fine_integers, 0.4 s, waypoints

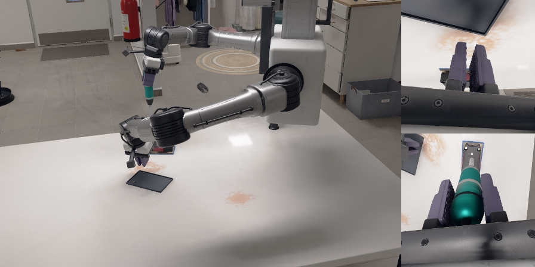R 553 -31 309, 24 10 -97, 36 -93 -1, 32. L 539 154 60, -5 -31 -95, 99 -17 0, 9. Base. Camera 62 1579 948, 16 -87 -46, -99 -17 -2
55307,-3063,30949,-30088,-5649,-3997,3180,53933,15405,5957,22314,18790,-3528,886,0,0,0

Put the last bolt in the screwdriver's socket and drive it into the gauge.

55306,-3072,31081,-30091,-5646,-3995,0,55257,19164,5516,15866,22478,-3616,943,-20,3,-5
